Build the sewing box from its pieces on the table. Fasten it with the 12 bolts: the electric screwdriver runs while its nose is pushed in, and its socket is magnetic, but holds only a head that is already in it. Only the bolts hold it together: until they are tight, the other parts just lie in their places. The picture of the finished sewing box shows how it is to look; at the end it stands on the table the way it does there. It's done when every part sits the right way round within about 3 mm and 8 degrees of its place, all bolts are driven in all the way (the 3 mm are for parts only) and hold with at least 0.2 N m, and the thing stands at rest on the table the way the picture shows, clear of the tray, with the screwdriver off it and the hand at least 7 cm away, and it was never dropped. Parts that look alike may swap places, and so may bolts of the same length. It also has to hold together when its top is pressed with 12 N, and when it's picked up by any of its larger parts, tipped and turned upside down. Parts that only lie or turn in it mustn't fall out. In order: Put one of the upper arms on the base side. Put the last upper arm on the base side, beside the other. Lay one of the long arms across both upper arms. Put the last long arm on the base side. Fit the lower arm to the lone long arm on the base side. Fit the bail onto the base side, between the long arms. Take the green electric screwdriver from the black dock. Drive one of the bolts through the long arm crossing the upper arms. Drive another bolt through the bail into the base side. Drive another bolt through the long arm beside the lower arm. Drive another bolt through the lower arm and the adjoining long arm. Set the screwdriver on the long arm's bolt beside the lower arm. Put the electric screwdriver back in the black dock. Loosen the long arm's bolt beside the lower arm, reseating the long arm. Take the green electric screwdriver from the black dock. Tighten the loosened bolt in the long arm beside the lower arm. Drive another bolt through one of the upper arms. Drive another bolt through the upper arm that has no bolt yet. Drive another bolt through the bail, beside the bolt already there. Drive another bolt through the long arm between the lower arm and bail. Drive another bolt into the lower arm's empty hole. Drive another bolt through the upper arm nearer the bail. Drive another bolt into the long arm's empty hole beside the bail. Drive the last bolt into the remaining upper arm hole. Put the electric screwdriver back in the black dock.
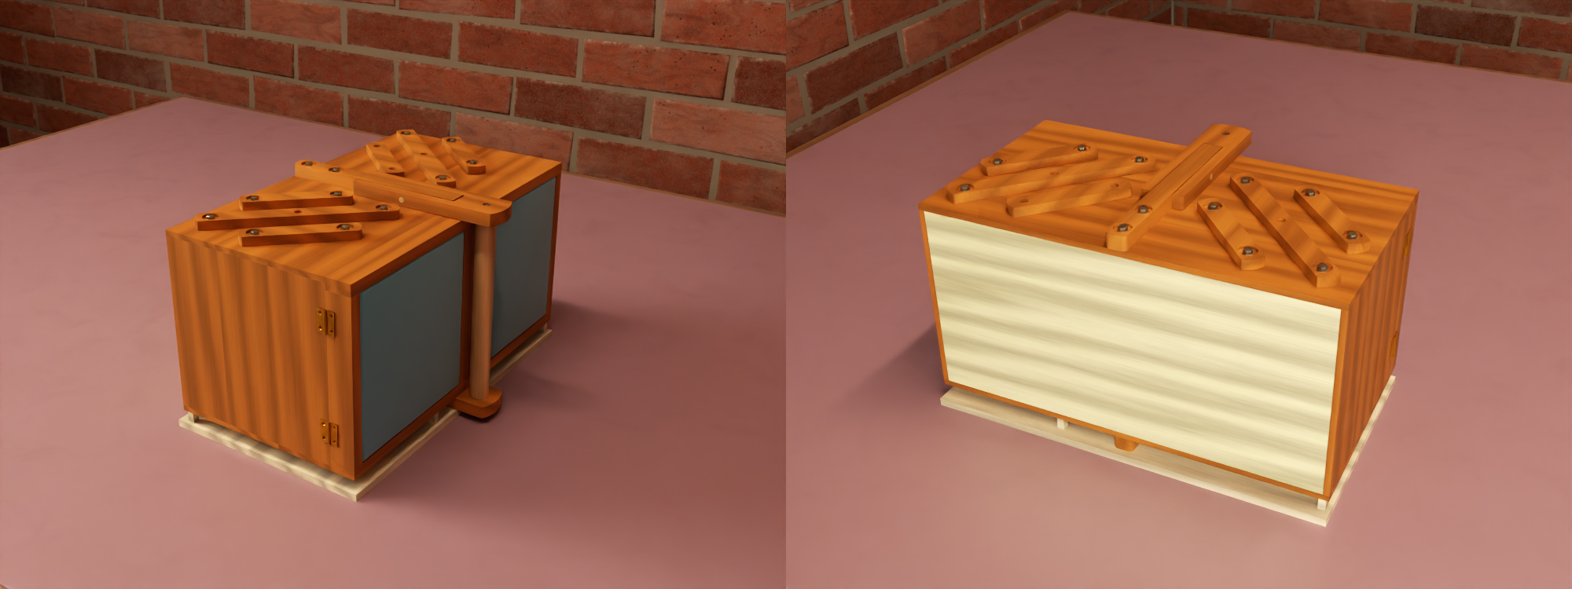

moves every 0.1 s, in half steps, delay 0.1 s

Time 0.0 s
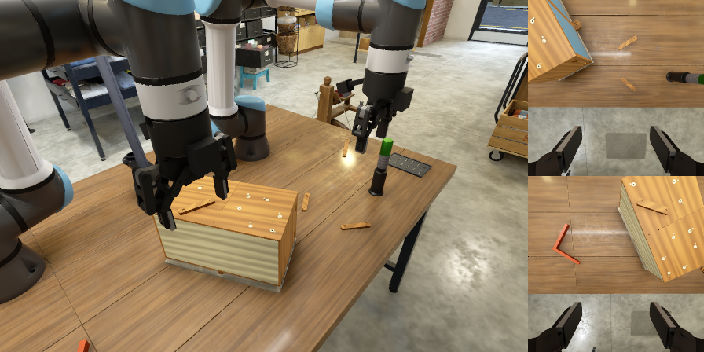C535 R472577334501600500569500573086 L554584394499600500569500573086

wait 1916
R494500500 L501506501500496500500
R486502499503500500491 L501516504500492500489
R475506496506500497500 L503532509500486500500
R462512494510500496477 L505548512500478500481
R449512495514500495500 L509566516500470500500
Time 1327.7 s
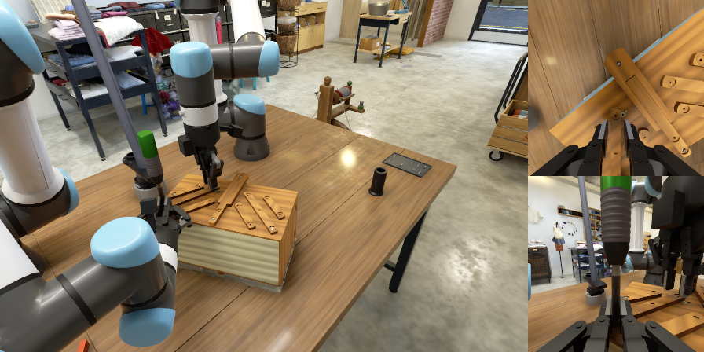C535 R438611380481500598598498519008 L462609398500600499557500418022

hold
hold
hold
hold
hold
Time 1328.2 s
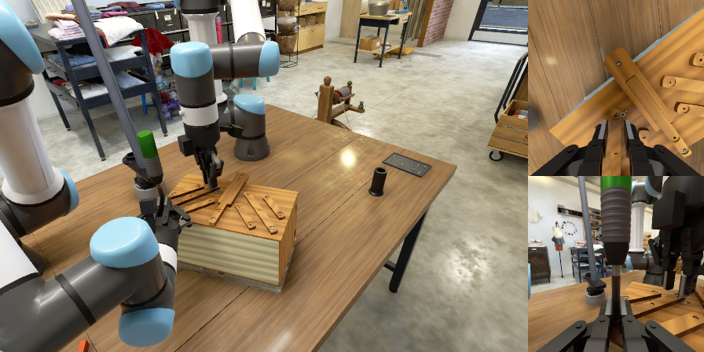C535 R438611380480500598598500520008 L462609398500600499557500418022

hold
hold
hold
hold
hold
hold
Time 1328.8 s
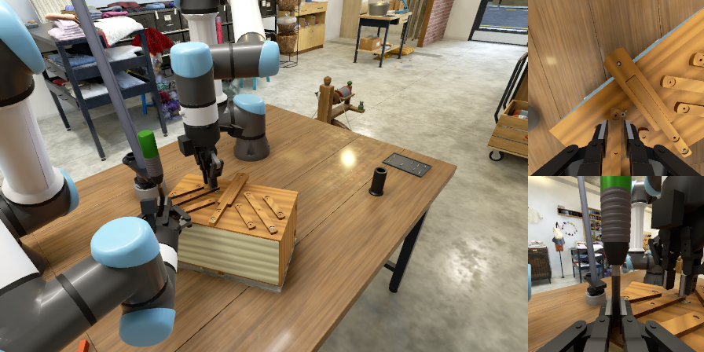C535 R438611380480500598598500520008 L462609398500600499557500418022

hold
hold
hold
hold
hold
hold
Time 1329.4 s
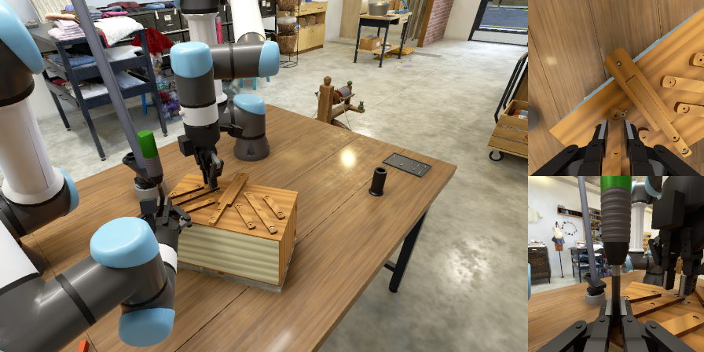C535 R438611380480500598598500520008 L462609398500600499557500418022

L501504501
L501508501
L503510500
L501510499
L500510500
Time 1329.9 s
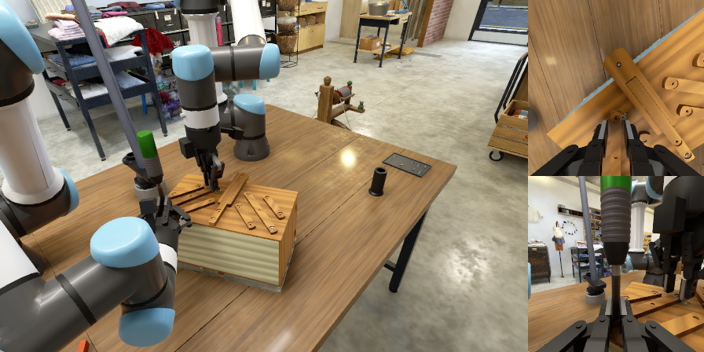C535 R438611380480500598598499520008 L463611398500600500557500418022

L499508501
hold
L499504501
hold
L500502500
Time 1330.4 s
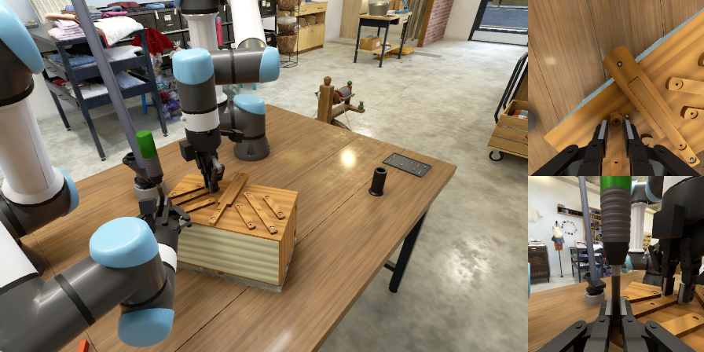C535 R438611380480500598598500520008 L462613398500600499557500418022

hold
hold
hold
hold
hold
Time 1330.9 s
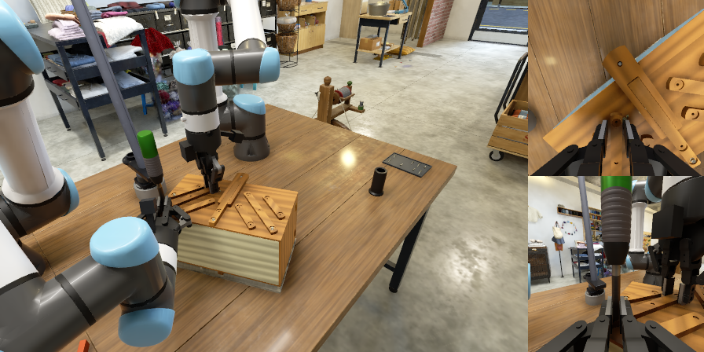C535 R438611380480500598598500520008 L462613398500600500557500418022

hold
hold
L500500500501500499478
hold
hold
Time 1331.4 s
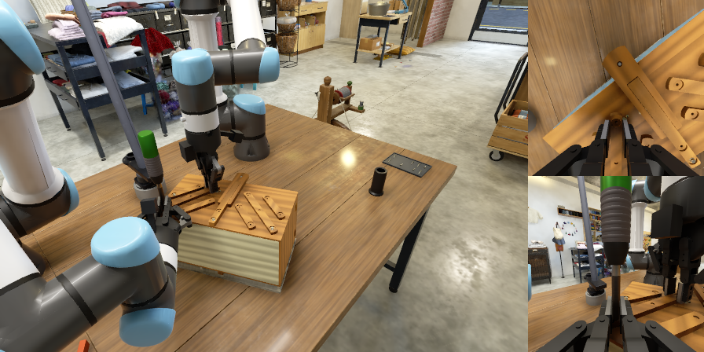C535 R438611380480500598598499520008 L463613398501600500557500418015

hold
hold
hold
hold
hold
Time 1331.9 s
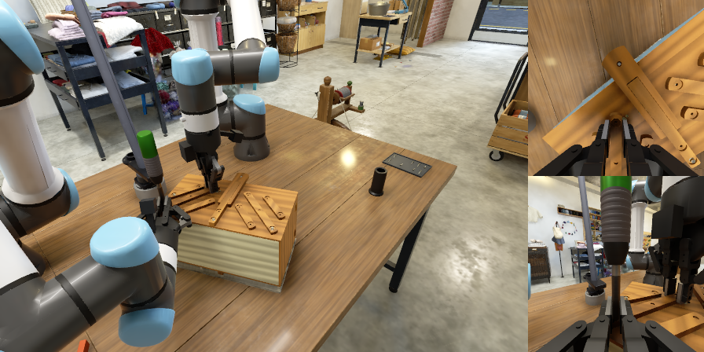C535 R438611380481500598598500519008 L463613398501600500557500418015

hold
hold
hold
hold
hold
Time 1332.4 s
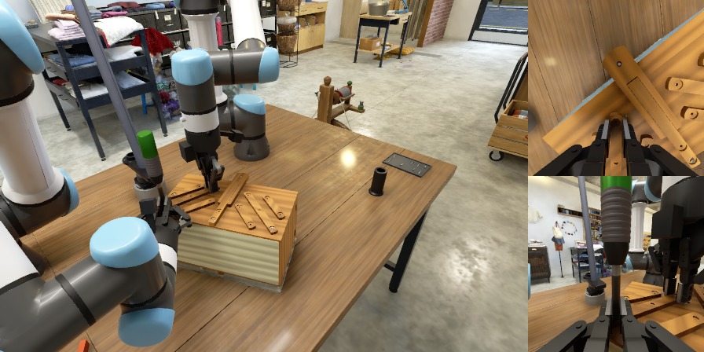C535 R438611380481500598598500519008 L463613398501600500557500418015

hold
hold
hold
hold
hold
L500500500
